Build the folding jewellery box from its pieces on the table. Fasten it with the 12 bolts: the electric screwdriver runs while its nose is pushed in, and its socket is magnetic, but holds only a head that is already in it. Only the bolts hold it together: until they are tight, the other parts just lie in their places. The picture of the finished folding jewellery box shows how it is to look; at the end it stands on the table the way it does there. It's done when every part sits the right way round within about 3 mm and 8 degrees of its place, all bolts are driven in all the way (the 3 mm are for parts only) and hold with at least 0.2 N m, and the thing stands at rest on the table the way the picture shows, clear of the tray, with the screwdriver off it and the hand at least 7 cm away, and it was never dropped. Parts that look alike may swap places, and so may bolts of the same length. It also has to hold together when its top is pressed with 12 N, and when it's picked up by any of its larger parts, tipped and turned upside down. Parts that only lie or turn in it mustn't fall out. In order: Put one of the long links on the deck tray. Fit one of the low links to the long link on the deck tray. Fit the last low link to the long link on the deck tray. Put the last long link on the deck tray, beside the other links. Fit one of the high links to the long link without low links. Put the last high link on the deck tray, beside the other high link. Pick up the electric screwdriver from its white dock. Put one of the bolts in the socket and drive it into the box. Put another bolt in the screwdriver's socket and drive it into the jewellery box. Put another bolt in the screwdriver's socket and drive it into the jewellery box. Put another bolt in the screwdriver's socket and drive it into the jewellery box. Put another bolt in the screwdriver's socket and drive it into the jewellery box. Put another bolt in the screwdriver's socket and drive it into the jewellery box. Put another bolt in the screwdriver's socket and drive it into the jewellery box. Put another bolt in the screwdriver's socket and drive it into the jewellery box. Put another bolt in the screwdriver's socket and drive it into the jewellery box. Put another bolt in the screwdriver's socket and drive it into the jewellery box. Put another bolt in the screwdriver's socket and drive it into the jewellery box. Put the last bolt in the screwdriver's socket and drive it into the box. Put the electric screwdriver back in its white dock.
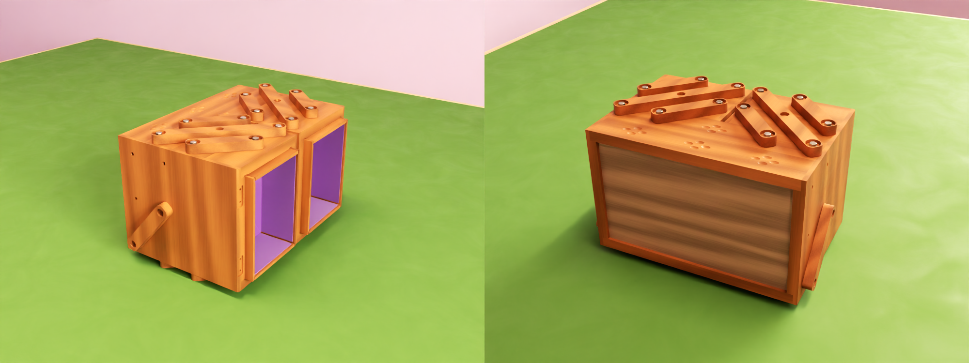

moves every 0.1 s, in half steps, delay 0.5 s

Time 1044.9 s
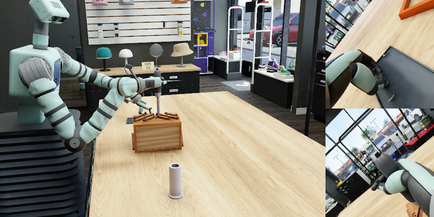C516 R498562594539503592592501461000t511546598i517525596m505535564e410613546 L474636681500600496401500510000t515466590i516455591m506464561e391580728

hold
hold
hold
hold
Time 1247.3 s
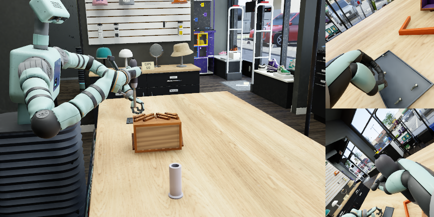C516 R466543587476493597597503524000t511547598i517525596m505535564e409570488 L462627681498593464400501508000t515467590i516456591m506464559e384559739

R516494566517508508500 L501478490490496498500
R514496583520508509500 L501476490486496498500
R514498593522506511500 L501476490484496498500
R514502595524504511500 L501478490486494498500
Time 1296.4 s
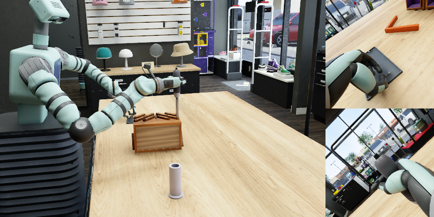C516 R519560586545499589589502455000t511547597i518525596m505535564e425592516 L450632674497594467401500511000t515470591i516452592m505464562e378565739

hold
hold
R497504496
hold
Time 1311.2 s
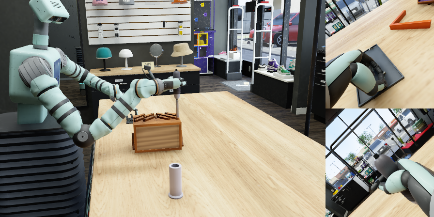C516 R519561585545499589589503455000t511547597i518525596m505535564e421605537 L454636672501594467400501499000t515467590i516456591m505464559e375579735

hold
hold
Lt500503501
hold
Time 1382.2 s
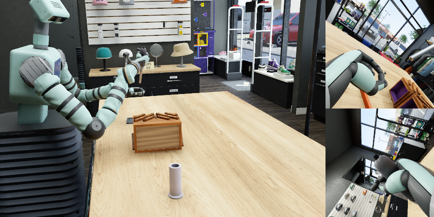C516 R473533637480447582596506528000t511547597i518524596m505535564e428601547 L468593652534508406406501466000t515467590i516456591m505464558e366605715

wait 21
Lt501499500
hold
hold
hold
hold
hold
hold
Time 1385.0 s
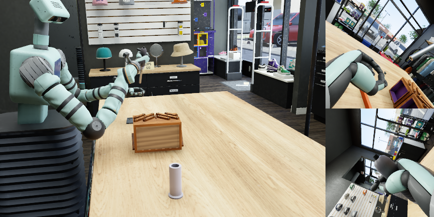C516 R473533637480447582596506528000t511547597i518524596m505535564e428601547 L468593652534508406406501466000t515467590i516456591m505464558e366605715

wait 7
Lt500499499
hold
hold
hold
hold
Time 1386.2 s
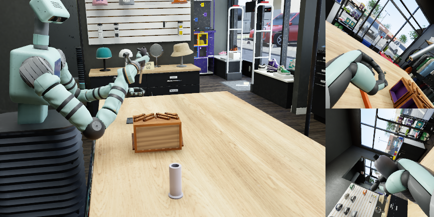C516 R473533637480447582596506528000t511547597i518524596m505535564e428601547 L468593652534508406406501466000t516467590i516456591m505464558e366605715

hold
hold
hold
hold
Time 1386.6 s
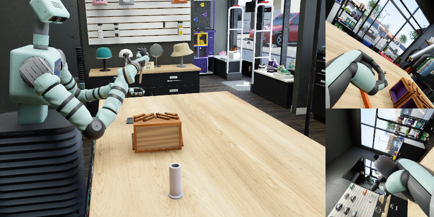C516 R473533637480447582596506528000t511547597i517525596m505535564e428601547 L468593652534508406406501466000t515467590i516456591m505464558e366605715

hold
hold
Ri501493495
hold
Rt506511494
Ri502492494 Lt499499500
hold
Rt506510495
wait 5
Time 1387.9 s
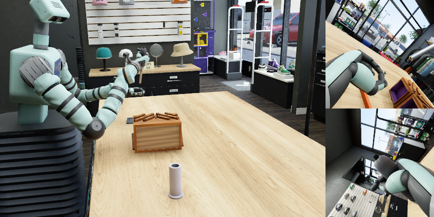C516 R473533637480447582596506528000t511548597i518525596m505535564e428601547 L468593652534508406406501466000t515466590i516456591m505464558e366605715

hold
hold
hold
hold
Lt501499499
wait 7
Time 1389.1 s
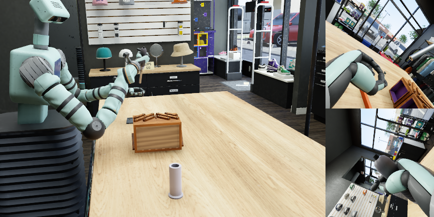C516 R473533637480447582596506528000t511547597i518525596m505535564e428601547 L468593652534508406406501466000t515466590i516456591m505464558e366605715

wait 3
R494506501502498498500
R490522501505496495500
R490538501509494495500
R490548503509492495500
R491544507507494495500
R491528509
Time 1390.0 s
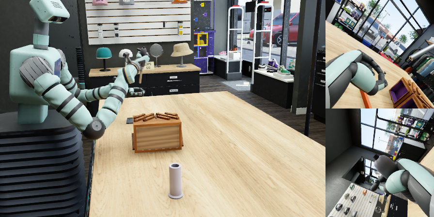C516 R473534637479447582596506528000t511547597i518525596m505535564e428601546 L468593652534508406406501466000t515467590i516456591m505464558e366605715

R493514509
L498496498
hold
hold
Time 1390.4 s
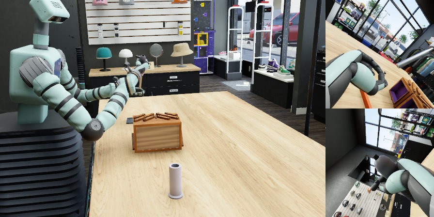C516 R471544639473442577595500533000t511547597i518524596m505535564e428600540 L468593652534508406406501466000t515467590i516456591m505464558e366605715

hold
hold
L498496498
Lt500499500
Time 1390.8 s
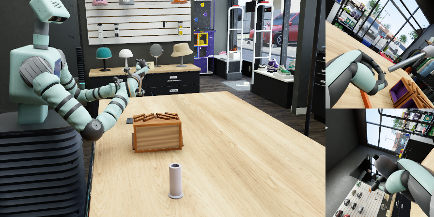C516 R470546640473442577594500533000t511547597i518524596m505535564e428600540 L468593652534508406406501466000t515467590i516456591m505464558e366605715

Rt507511495
hold
hold
Rt507512494i502493495
Ri501493495
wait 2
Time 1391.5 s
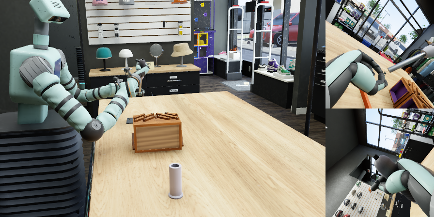C516 R470546640473442577594500533000t511547597i518524596m505535564e428600540 L468592652534508406406501466000t515467590i516456591m505464558e366605715

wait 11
Lt500498499
hold
Rt507512493
hold
hold
Rt507510495i502492494
Rt506510495
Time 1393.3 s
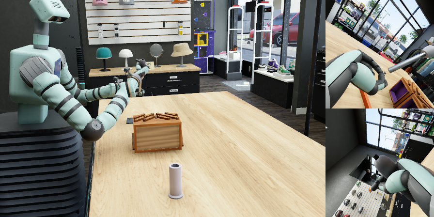C516 R470546640473442577594500533000t511547598i517525596m505535564e428600540 L468592652534508406406501466000t515466590i516456591m505464558e366605715

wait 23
R498496500
R498498500
R496500501
R496500501
R496500501
R496500501
R496500501
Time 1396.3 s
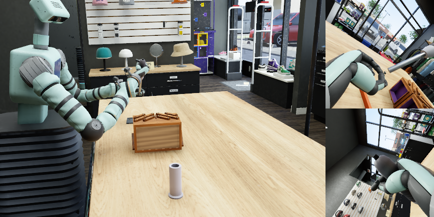C516 R470546640473442577594500533000t511547597i518525596m505535564e428600540 L468592652534508406406501466000t515466590i516456591m505464558e366605715

R496498501 Lt499499499
hold
R498496502 Li500501500
hold
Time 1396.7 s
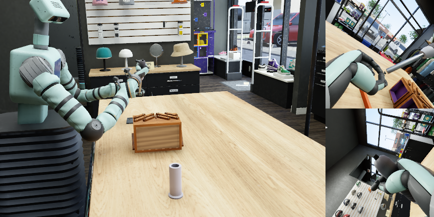C516 R470547640473442577594500533000t511547597i518525596m505535564e427601540 L468592652534508406406501466000t515466590i516456591m505464558e366605715

R498494502
R496492503 Lt501498499
R494492501i502493495
R494494499i502492494
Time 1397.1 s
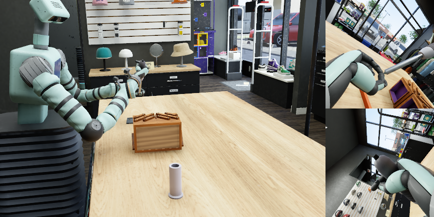C516 R470548641473442577594500533000t511547597i518525596m505535564e427601541 L468593652534508406406501466000t514466590i516456591m505464558e366605715

R493496497
hold
R495498495500496498500
R495500495501492496500
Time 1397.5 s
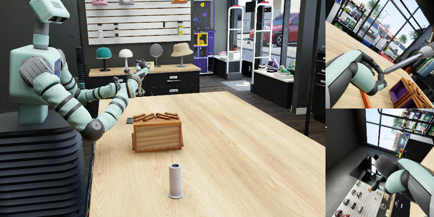C516 R470547642473442577594500533000t511547597i518525596m505535564e427601541 L468593652534508406406501466000t514466590i516456592m505464558e366605715

R496498501499492494500
R499496506495494495500
R500492512490504499500i502493495
R498490516488512504500
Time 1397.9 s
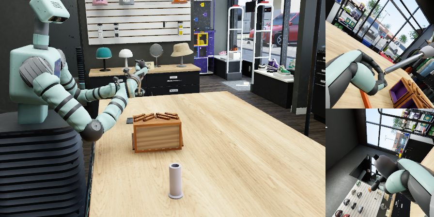C516 R469547641472442577594499533000t511547597i518525596m505535564e428600540 L468592652534508406406501466000t514466590i516455592m505464558e366605715

R497490519489514506500i502493494 Lt500499500
R496490515489512506500
R497494509492504501500
R495496505495496497500i501494496
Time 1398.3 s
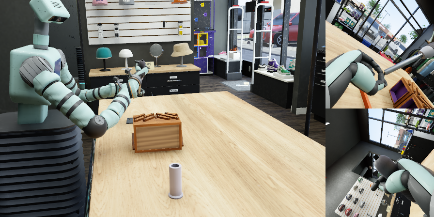C516 R469548642467445577593497537000t511547597i518525596m505535564e431597539 L468593652534508406406501466000t515466590i516455592m505464558e366605715

R494496501497492496500i501495497
R496496499499492496500t507511494
Ri502493495
Lt501498499
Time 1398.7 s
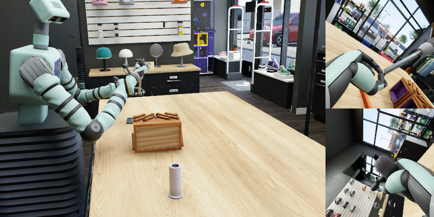C516 R469547646476451584596504529000t511547597i518524595m505535564e425604548 L468592652534508406406501466000t514466590i516455592m505464558e366605715

R496494499
R497492496
R499490494
R499486494
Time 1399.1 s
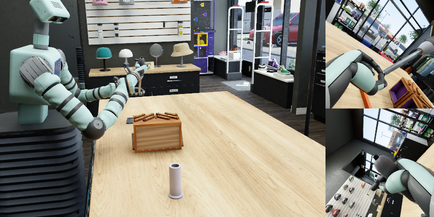C516 R469547647471453583594502534000t511548597i518525596m505535564e429599544 L468593652534508406406501466000t514466590i516455592m505464558e366605715

R499484492
R499484492
R501484492
R501486492
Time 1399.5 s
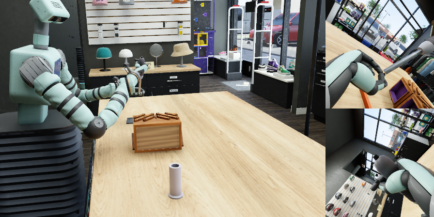C516 R469546646471453583594502534000t511548597i518525596m505535564e430599544 L468592652534508406406501466000t515466590i516455592m505464558e366605715

hold
hold
hold
hold
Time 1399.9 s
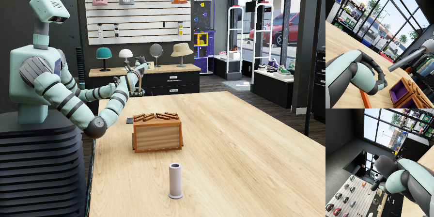C516 R469544645471453583594502534000t511548597i518525596m505535564e430598543 L468592652534508406406501466000t515466590i516455592m505464558e366605715

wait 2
R499492492502500500500
R503482477507500503500
R509472464511500504500
R513464454515500506500
R513462454515500506500
R509466466510500502500
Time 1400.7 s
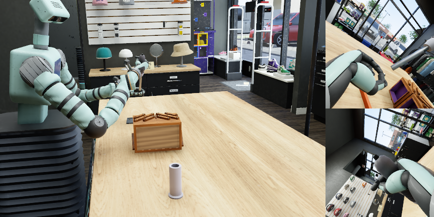C516 R470543644471453583594501534000t511548597i518525596m505535564e431598543 L468593652534508406406501466000t515466590i516455592m505464558e366605715

R505476481
Rt506510495
hold
hold
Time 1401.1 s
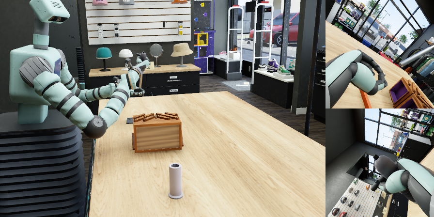C516 R473537636473444578594502534000t511548597i518525596m505535564e431597538 L468592652534508406406501466000t515466590i516455592m505464558e366605715

hold
hold
hold
hold
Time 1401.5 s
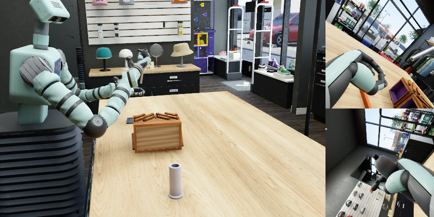C516 R474534632473442577594502534000t511548597i518525596m505535564e432596537 L468593652534508406406501466000t515466590i516455592m505464558e366605715

hold
hold
hold
hold
Li500502499
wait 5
Lt500499500
hold
hold
Lt500498499
hold
hold
hold
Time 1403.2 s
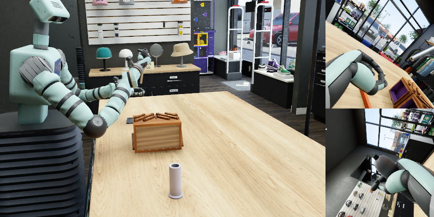C516 R474534632473442577594502534000t511547597i518525596m505535564e432596537 L468592652534508406406501466000t515467590i516456592m505464558e366605715

hold
hold
hold
hold
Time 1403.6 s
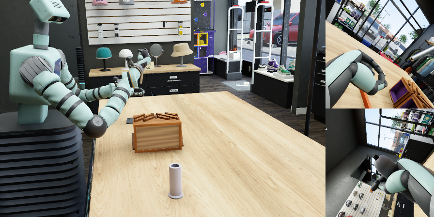C516 R474534632473442577594502534000t511547597i518525596m505535564e432596537 L468592652534508406406501466000t515467591i516456592m505464558e366605715

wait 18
Lt501498499
hold
hold
hold
hold
Rt507511494
hold
hold
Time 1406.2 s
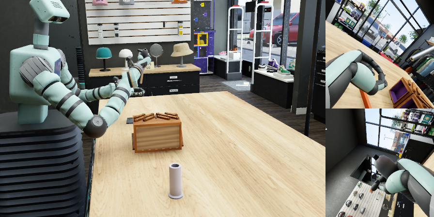C516 R474534632473442577594502534000t511547597i518525596m505535564e432596537 L468592652534508406406501466000t515467591i516456592m505464558e366605715

hold
Lt500498499
hold
hold
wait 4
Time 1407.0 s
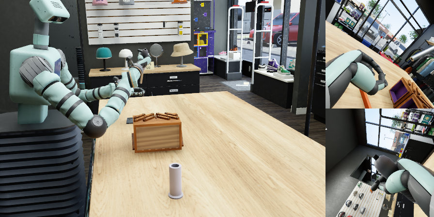C516 R474534632473442577594502534000t511548597i518525596m505535564e432596537 L468592652534508406406501466000t515467591i516456592m505464558e366605715

hold
hold
hold
hold
hold
hold
hold
hold
hold
Rt507510495
hold
hold
hold
hold
hold
hold
hold
hold
hold
hold
hold
Rt507511494
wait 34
R498494498498502500500 L498498500502500502500t499497498
R499492496496506503500 L497496509509502503500
R499490496492510503500 L496496515512502502500
R503490491486516504500 L494500517517504504500t500498499
R504488485481520505500 L496504517519504505500
R502484475474516500500 L498508514521504505500t501498499
R500482470471508494500 L498510512521504505500
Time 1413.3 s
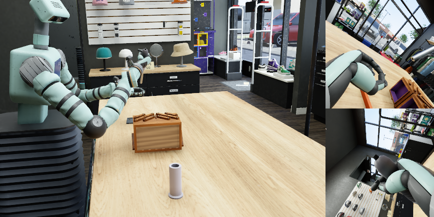C516 R474533632475442578595503532000t511548597i518524596m505535564e430598539 L468593653533511406406501467000t514466590i516456592m505464558e366604717

R497484468470502490500 L498508512519504505500
R495484468470500488500 L498508512519504503500
R496488470468500489500 L498510512521504503500
R496490472470502490500e524438434 L498510514521504505500
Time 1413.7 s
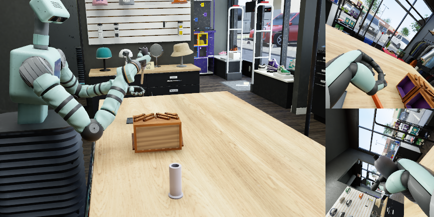C516 R476532630487454588598509519000t511548597i518524596m505535564e427602544 L468595657530525408405502470000t514466590i516455592m505464558e367598723

R496492476474502492500 L498510514519504505500
R497494480478500491500 L496512513519504505500
R496496484485500494500 L496514513521504505500
R497496490490502498500 L496516513521504505500
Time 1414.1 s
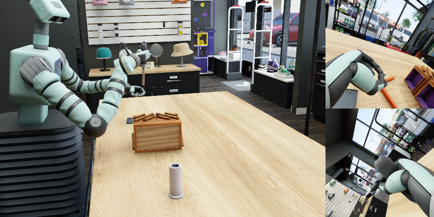C516 R476531623485477596598506516000t511548597i518524596m505535564e434591530 L468598660526539412404503473000t514466590i516455592m505464558e369593727

L496518513519504505500
R498496498498500498500 L498518512519504505500
L500520512519504505500
L498522512519504505500
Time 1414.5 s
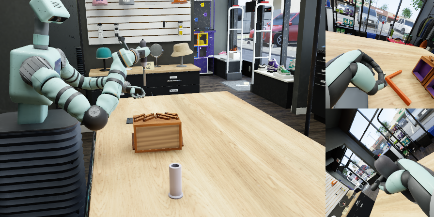C516 R475531619486493599599503515000t511548597i518524596m505535564e436581521 L467602664522553418403503476000t515466590i516455592m505464558e371587731

L496524513521504503500
L496526513521504503500
L496528513519504505500
L496530513519504505500
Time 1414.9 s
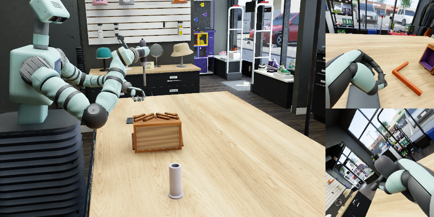C516 R476531619486495599599502514000t511548597i518524596m505535564e436580520 L467607667517565426402502480000t515466590i516456592m505464558e372584733

L496534513521504505500
L496538513519502505500
L498540512517502504500
Rt506510495 L498542510514502502500
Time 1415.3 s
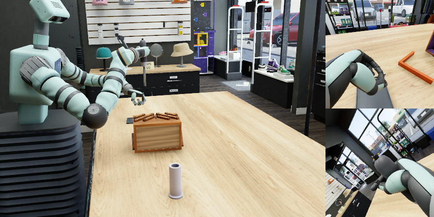C516 R476531619486495599599502514000t511548597i518524596m505535564e436580520 L466614670512576436401502483000t515466590i516456592m505464558e374582733

L497546509510502502500
L499542504
L498532500
L496522501502500500500
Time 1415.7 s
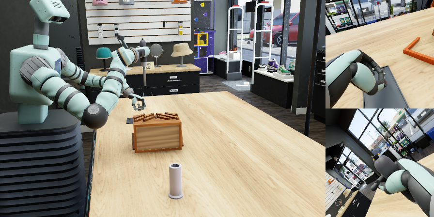C516 R476531619486495599599502514000t511548597i518524596m505535564e436580520 L466624674508585447401501486000t515466590i516456592m505464558e375583732

L498512500
L498506500
L498502500
hold
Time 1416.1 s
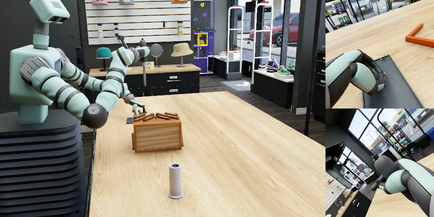C516 R476531619486495599599502514000t511547597i518524596m505535564e436580520 L466633675507587451401500487000t515466590i516456592m505464558e375587730

hold
hold
hold
hold
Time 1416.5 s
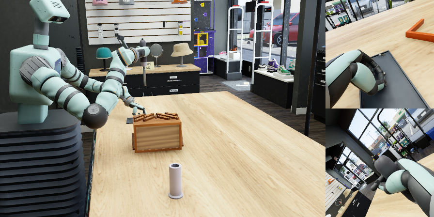C516 R476531619486495599599502514000t511547597i518524596m505535564e436580520 L466636675507587452401500487000t515466590i516456592m505464558e375588729

hold
Lt500499500i500501500
Lt500501500i500499500
hold
Lt500502500i500498500
Lt500504500i499495500m500500501
Rt507511494 Lm500500502
hold
Lm500500502
Lm500500502
hold
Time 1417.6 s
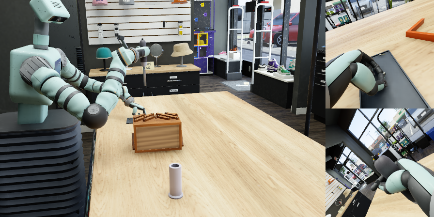C516 R476531619486495599599502514000t511547597i518524596m505535564e436580520 L466636676507587452401500487000t514468590i516454592m505464558e375588729

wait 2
L498488500
L498478500502500500500
L498478502506504499500
L499486504508508501500
